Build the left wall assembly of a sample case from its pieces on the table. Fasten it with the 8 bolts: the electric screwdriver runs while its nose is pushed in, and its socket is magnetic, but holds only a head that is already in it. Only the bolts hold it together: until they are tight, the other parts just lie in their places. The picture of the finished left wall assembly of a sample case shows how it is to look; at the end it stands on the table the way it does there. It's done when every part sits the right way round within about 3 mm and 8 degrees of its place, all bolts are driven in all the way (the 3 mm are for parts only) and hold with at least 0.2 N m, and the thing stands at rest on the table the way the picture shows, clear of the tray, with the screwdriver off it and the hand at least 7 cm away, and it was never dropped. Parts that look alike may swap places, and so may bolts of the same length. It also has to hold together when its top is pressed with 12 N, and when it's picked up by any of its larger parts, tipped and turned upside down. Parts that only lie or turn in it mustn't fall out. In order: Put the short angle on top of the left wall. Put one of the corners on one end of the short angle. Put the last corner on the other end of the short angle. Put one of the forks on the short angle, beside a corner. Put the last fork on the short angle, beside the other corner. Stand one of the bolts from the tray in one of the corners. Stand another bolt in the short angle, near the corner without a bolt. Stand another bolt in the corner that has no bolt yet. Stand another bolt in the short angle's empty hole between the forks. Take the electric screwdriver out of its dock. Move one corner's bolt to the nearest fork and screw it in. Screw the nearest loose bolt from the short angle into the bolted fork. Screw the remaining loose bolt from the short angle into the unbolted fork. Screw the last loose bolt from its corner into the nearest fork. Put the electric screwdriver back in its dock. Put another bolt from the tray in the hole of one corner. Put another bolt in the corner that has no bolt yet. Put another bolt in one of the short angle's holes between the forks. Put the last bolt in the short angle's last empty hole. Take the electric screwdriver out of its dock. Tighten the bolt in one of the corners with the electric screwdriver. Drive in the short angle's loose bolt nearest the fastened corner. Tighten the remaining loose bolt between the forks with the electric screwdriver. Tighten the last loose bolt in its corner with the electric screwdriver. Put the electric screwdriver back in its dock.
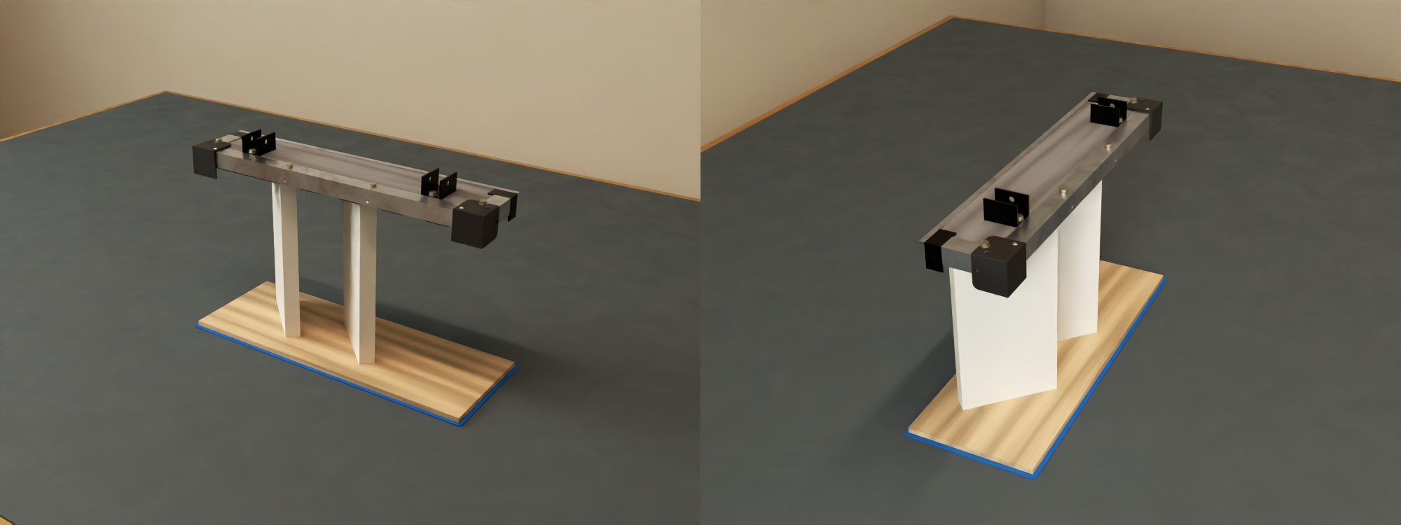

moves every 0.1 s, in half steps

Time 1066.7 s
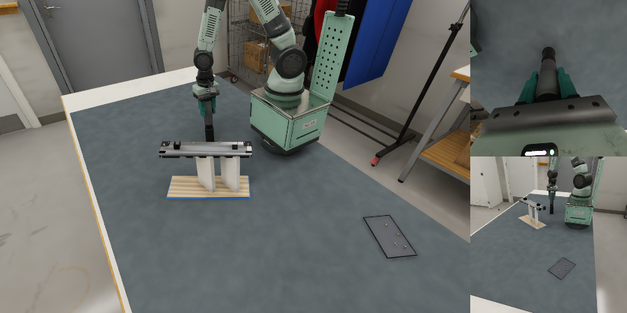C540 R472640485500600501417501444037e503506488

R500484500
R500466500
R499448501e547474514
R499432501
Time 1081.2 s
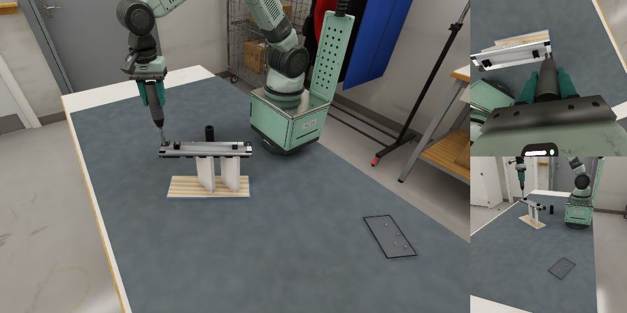C540 R441593421500600500400500499037e504510466

hold
hold
hold
Re528500456
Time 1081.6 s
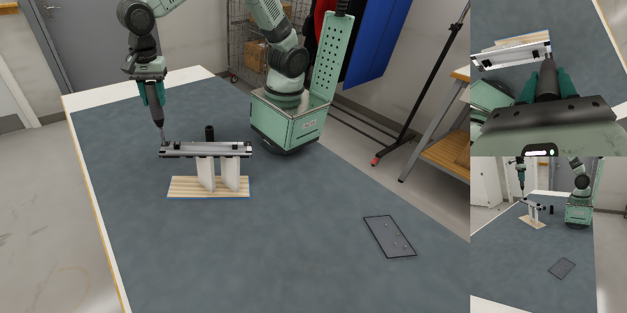C540 R441593421500600500400500499037e504510466

hold
hold
R500500500
hold
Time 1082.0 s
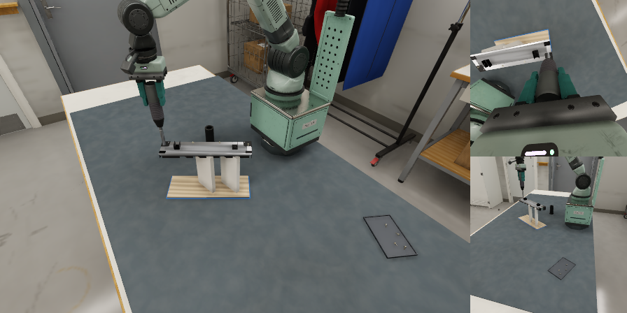C540 R441593421500600500400500499037e508510461

hold
hold
hold
hold
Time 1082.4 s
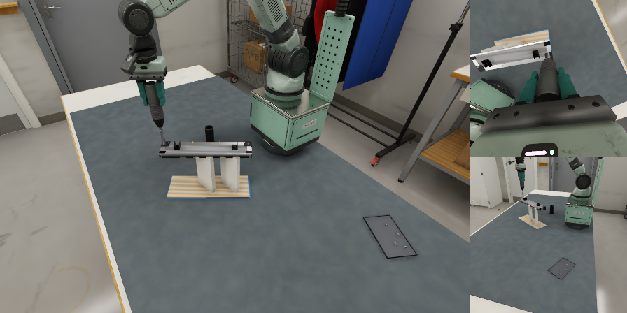C540 R441593421500600500400500499037e508510461

hold
hold
hold
hold
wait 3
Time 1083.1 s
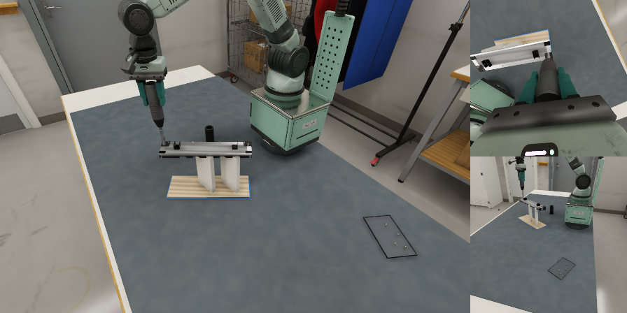C540 R441593421500600500400500499037e508510461

hold
hold
hold
hold
hold
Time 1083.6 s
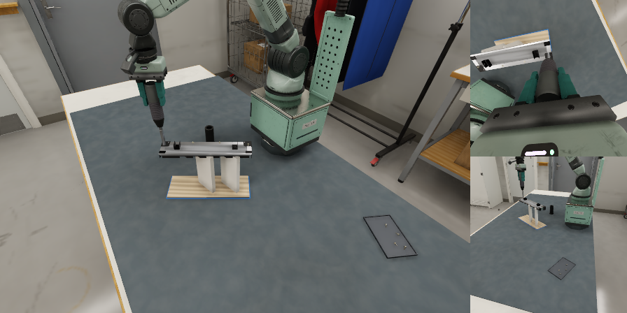C540 R441593421500600500400500499037e508510461

hold
hold
hold
hold
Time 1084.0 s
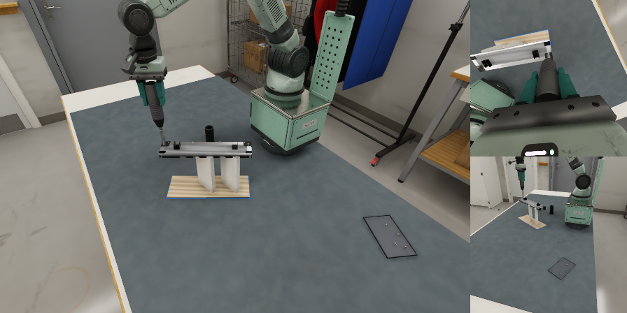C540 R441593421500600500400500499037e508510461

hold
hold
hold
hold
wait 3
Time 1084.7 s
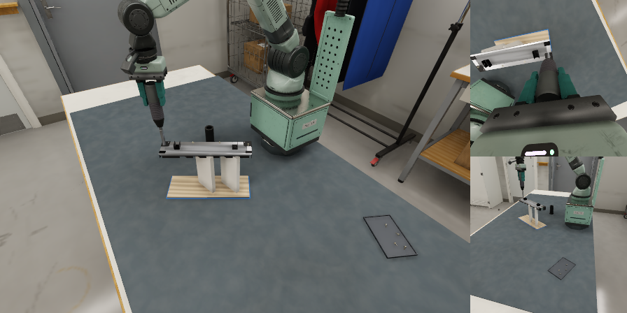C540 R441593421500600500400500499037e508510461

hold
hold
hold
hold
hold
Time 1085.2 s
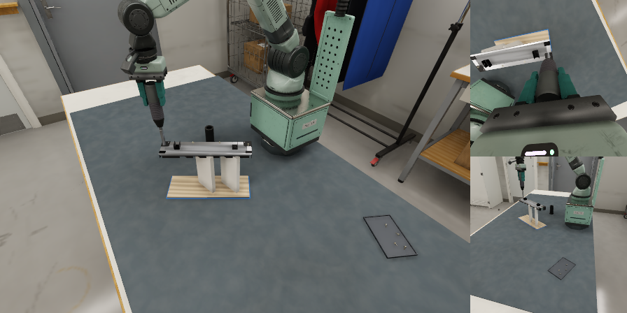C540 R441593421500600500400500499037e508510461

hold
hold
hold
hold
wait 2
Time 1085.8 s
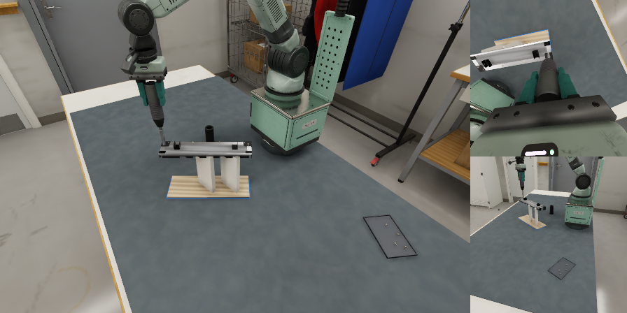C540 R441593421500600500400500499037e508510461

hold
hold
hold
hold
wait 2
